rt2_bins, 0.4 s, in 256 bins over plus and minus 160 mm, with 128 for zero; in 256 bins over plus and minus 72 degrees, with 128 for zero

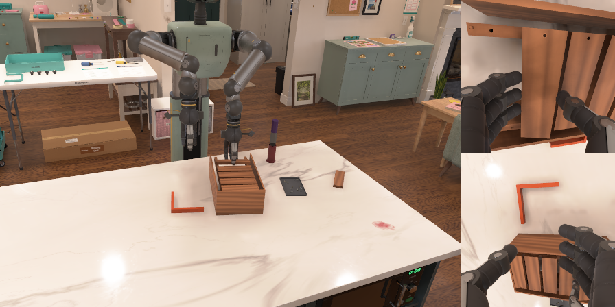R 699 -254 1014, 21 -4 -98, -95 24 -21, 52, tips 0 -36 145, 23 33 146, 0 34 147, -23 33 147. L 649 -39 885, 20 -5 -98, 95 -25 21, 41, tips 0 31 145, 23 -28 146, 0 -28 146, -23 -28 146. Base. Camera 2082 -688 1729, -81 36 -46, 38 92 5

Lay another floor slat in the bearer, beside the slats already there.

0 128 128 128 128 128 128 149 128 128 128 128 128 128 128 128 128 128 128 128 128 128 128 128 128 128 158 128 132 128 128 125 128 128 124 128 128 125 128 128 128 128
